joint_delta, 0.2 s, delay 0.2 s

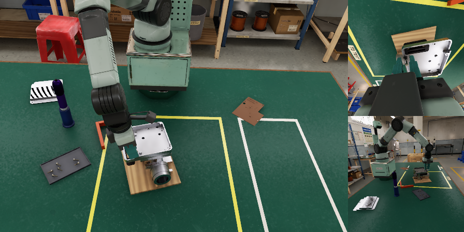R joints 31 53 33 92 -20 47 80, 516 -72 157, -5 21 -98, -96 -27 -1, 21. Camera 1090 14 869, -72 4 -70, 1 100 5

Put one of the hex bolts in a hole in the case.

R408448418546435447598500
